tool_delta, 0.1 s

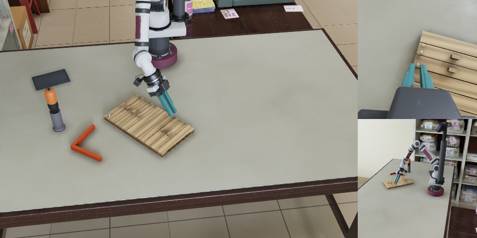R -33 1075 1220, 43 88 -22, -50 4 -86, 10. Camera 1130, 0 67 74, 100 1 0

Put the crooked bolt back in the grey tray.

R511500498500485495500
